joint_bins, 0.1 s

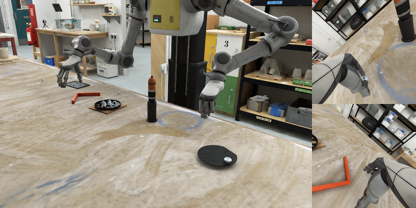R joints 5 13 15 110 -157 81 165, 550 -291 72, 0 0 -100, 99 14 0, 104, tips 9 -10 133, 25 112 135, 7 113 135, -11 113 131. L joints -22 69 -24 123 4 -47 67, 403 481 51, 2 8 -100, -99 -15 -3, 5, tips 17 -36 122, 18 -67 123, 7 -48 73, -11 -45 65. Torso joints 783. Base. Camera 1237 966 457, -69 -63 -35, -68 74 1

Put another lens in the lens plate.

128 128 128 128 128 128 128 255 128 128 128 128 128 128 128 128 128 128 128 128 130 131 123 133 125 128 120 3 128 128 128 128 128 128 128 128 128 128 128 128 128 128 128 128
